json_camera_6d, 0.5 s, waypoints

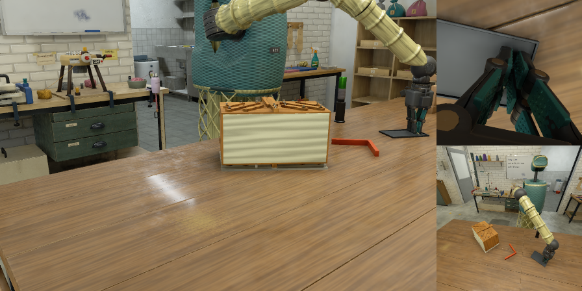R 758 -68 1479, 1 95 31, 100 -3 7, 6. Base. Camera 387, -1 -96 -29
{"arm": {"position": [0.758, -0.068, 1.479], "rotation": [-0.077, -0.304, 0.950, 0.997, -0.031, 0.071], "gripper": 0.006}, "base": [0.000, 0.000, 0.000]}

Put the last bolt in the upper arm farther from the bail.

{"arm": {"position": [0.753, -0.082, 1.471], "rotation": [-0.094, -0.312, 0.945, 0.996, -0.037, 0.087], "gripper": 0.006}, "base": [0.000, 0.000, 0.000]}
